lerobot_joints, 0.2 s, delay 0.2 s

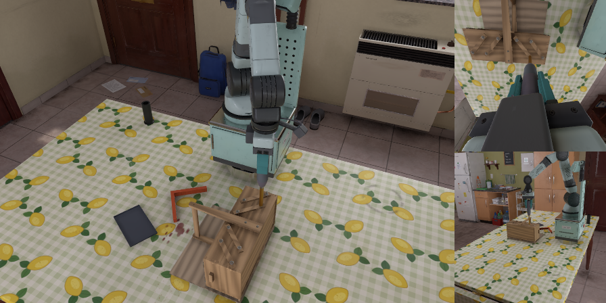R joints -34 11 -5 121 2 49 103, 322 155 1085, -1 1 -100, -96 -26 1, 32. Camera 1009 379 1735, -69 -33 -64, -42 91 -2
{"j1.pos": -34.3, "j2.pos": 10.5, "j3.pos": -5.2, "j4.pos": 120.6, "j5.pos": 1.7, "j6.pos": 49.1, "j7.pos": 102.8, "grip.pos": 34}

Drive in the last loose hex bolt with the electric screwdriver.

{"j1.pos": -34.8, "j2.pos": 8.4, "j3.pos": -5.1, "j4.pos": 120.1, "j5.pos": 1.1, "j6.pos": 51.5, "j7.pos": 103.7, "grip.pos": 19}
